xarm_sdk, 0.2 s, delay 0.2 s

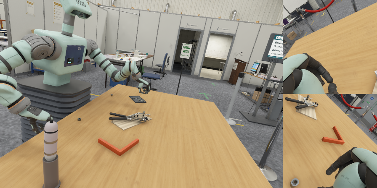R 315 -494 85, -4 15 -99, 94 35 2, 16, tips 13 19 105, 13 60 105, 5 36 63. L 584 62 126, 12 -20 -97, -86 -51 0, 0, tips 15 -32 90, 15 -47 91, 6 -37 62. Base. Camera 739 -945 449, -16 94 -30, 97 21 14
right.set_servo_cartesian([315.2, -494.1, 85.2, 179.0, -8.9, 110.6])
right.set_gripper_position(171)
right.move_thumb(12.5, 19.2, 104.5)
right.move_index(12.7, 59.6, 105.2)
right.move_middle(5.0, 36.5, 62.8)
left.set_servo_cartesian([583.6, 61.9, 126.5, 179.9, -13.3, -59.3])
left.set_gripper_position(0)
left.move_thumb(15.0, -31.7, 90.3)
left.move_index(15.4, -47.2, 91.4)
left.move_middle(5.6, -36.9, 62.2)
base.move(0.0, 0.0, 0.0)

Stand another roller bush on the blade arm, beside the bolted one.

right.set_servo_cartesian([307.8, -478.7, 68.1, 180.2, -0.6, 118.0])
right.set_gripper_position(170)
right.move_thumb(12.8, 18.9, 104.4)
right.move_index(12.8, 59.8, 105.3)
right.move_middle(4.9, 36.4, 62.8)
left.set_servo_cartesian([583.7, 61.8, 126.5, 179.9, -13.3, -59.3])
left.move_thumb(14.7, -31.3, 90.9)
left.move_index(15.5, -47.2, 91.5)
left.move_middle(5.6, -36.9, 62.3)
base.move(0.0, 0.2, 0.0)
